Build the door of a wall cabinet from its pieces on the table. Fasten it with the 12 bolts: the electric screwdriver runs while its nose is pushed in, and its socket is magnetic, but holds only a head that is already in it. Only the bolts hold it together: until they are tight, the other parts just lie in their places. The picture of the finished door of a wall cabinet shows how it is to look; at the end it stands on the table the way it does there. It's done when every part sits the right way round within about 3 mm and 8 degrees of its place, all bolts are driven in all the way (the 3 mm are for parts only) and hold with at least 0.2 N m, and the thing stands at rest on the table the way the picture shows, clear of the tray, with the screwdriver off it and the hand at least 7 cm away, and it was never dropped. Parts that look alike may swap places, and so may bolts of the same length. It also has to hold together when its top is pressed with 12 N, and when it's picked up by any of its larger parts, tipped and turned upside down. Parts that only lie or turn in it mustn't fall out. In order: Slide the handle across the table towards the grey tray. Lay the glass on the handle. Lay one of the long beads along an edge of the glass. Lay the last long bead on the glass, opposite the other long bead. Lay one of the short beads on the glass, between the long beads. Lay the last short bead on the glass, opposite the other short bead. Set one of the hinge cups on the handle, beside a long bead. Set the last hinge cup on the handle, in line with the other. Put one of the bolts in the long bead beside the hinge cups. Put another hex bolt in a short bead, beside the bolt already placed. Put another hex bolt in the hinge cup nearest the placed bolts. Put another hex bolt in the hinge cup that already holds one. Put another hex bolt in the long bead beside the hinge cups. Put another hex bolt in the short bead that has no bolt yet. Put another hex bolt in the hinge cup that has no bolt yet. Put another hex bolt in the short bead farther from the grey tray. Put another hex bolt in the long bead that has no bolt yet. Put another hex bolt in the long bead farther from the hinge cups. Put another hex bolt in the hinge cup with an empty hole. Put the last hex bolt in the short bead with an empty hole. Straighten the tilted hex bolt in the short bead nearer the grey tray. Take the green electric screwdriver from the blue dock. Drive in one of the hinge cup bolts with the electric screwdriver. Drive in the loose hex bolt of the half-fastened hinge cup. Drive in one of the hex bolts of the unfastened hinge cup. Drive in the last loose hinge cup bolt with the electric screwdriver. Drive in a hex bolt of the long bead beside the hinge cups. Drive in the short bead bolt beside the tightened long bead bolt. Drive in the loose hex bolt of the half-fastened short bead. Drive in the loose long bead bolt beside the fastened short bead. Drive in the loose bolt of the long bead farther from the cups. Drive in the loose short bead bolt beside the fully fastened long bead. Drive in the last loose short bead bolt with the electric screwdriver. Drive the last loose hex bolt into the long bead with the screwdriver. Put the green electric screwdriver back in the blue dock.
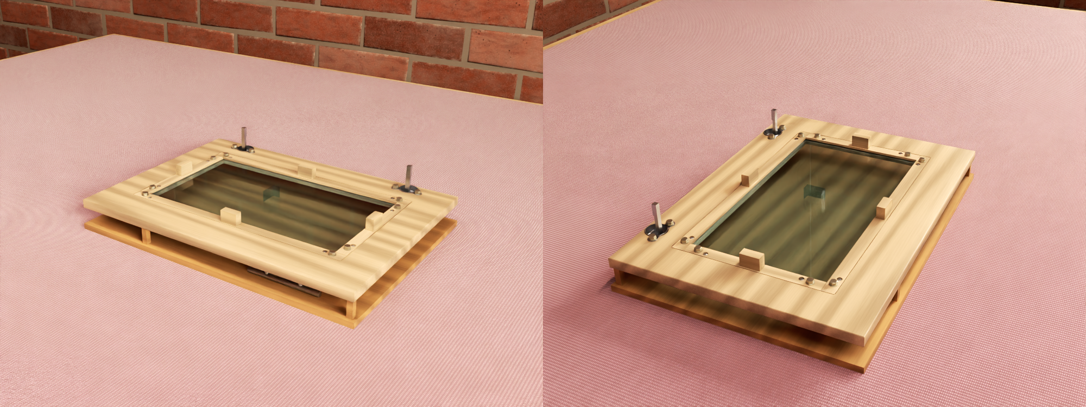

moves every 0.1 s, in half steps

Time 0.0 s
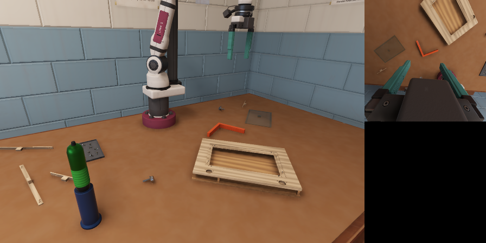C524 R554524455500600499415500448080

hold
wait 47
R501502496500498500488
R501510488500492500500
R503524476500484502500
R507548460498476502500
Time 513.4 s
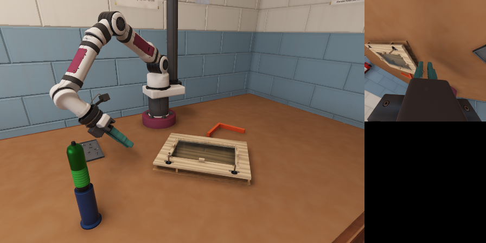C524 R454591398556577529423536553011

R451506510497444530500
R449508509501444531500
R449508509506444530500
R449508509510444529500
R446508511514444530500
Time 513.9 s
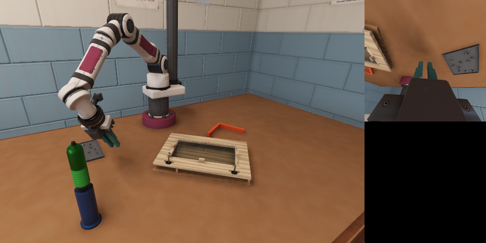C524 R439593401510585551401510503011

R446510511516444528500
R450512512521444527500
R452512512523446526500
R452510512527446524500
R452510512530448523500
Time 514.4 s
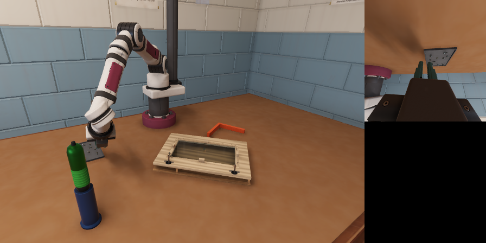C524 R426595404464570561410493456011

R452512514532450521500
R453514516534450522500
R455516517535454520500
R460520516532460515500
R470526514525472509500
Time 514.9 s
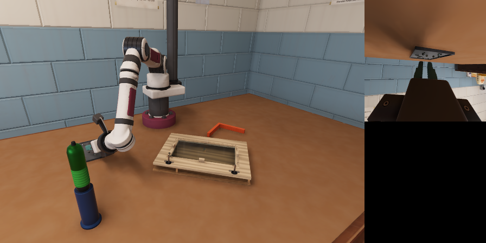C524 R414600408431545557435499424011

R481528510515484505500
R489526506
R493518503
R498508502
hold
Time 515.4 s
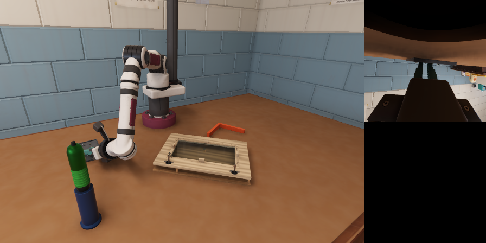C524 R412604409428541556439501421011

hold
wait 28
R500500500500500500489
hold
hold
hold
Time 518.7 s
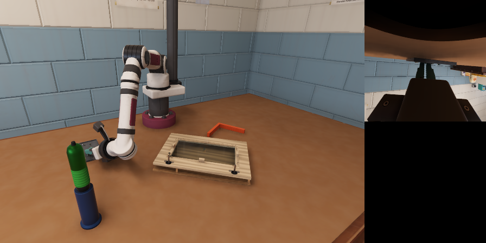C524 R412604409428541556439501421005

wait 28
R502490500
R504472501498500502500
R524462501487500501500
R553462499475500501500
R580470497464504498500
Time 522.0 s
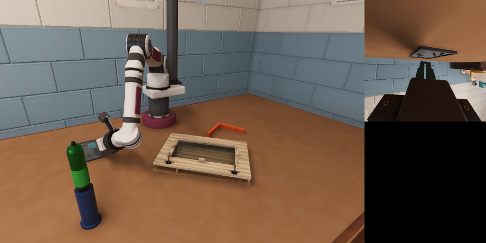C524 R418597409427546551440493420005

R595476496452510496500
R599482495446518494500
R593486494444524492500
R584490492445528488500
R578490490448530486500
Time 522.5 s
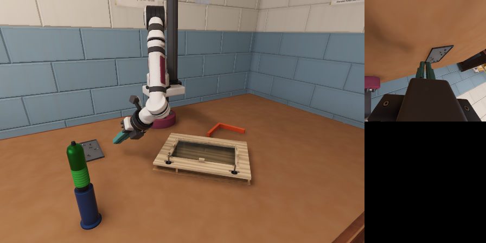C524 R440593407434567535430463438005

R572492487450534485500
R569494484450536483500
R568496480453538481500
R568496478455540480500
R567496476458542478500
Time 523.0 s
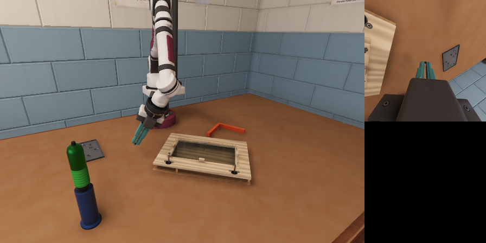C524 R460590402454588515411456488005

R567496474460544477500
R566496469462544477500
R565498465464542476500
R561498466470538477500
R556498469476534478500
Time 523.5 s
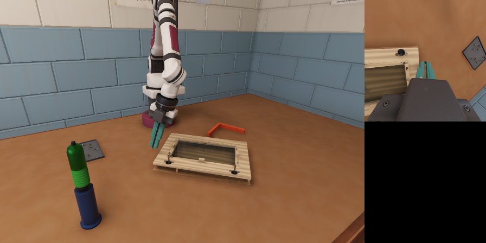C524 R477590395474597498409477534005

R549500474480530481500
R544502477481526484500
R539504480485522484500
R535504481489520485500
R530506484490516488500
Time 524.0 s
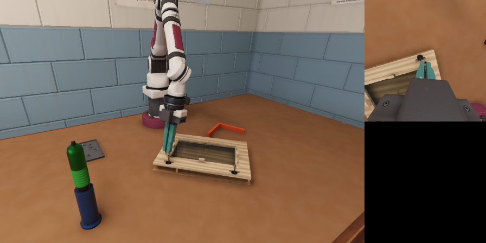C524 R487590389485598488417494555005

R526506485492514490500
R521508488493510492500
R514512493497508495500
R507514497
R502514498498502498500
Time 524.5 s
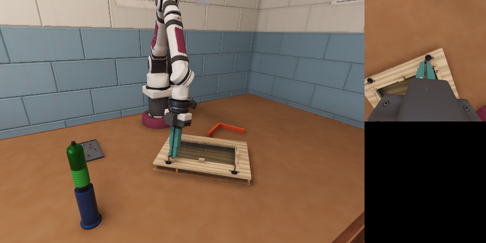C524 R492593386490598484423502564005

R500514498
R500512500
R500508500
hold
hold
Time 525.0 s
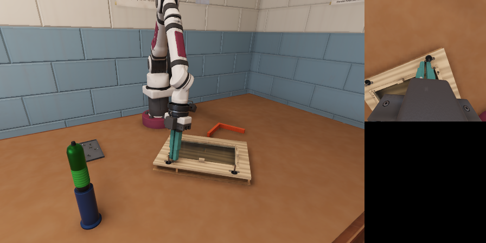C524 R493595386491598484423504564005

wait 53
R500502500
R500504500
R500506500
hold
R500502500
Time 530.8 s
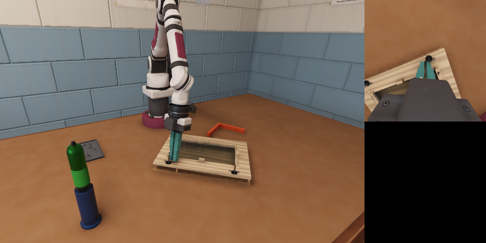C524 R493596386491598484423504564005

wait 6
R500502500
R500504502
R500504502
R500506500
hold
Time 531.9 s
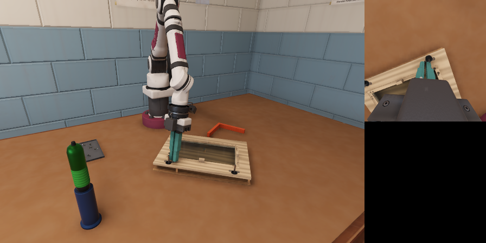C524 R492597386491598483423504564005

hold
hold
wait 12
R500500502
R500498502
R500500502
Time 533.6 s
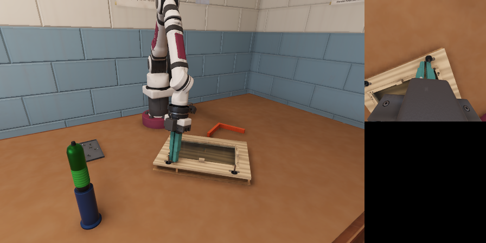C524 R492597386491598483423504564005

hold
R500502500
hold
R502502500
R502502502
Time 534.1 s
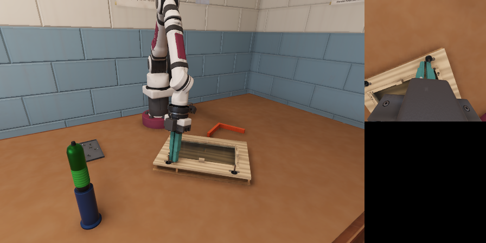C524 R492597386491598484423504564005

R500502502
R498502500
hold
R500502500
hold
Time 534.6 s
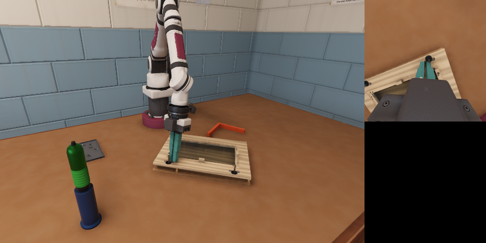C524 R492597386491598484423504564005

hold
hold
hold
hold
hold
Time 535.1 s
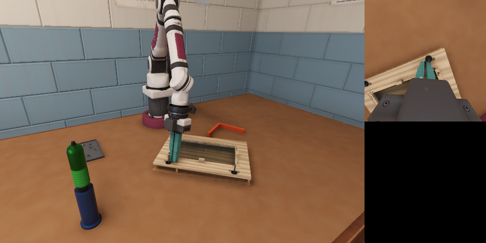C524 R492597386491598484423504564005

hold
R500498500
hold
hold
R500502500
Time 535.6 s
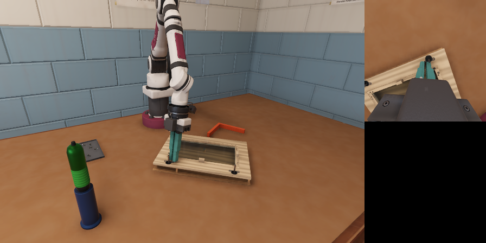C524 R492597386491598484423504564005

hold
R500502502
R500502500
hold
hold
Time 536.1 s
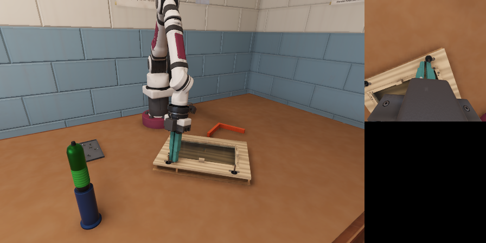C524 R492597386491598484423504564005

hold
hold
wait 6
R500502500500500500514
R500502500500500500507
hold
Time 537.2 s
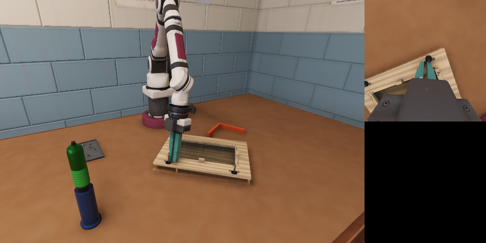C524 R492597386491598484423504564014

hold
hold
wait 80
R500486502
R497466503
R479450510500502498500
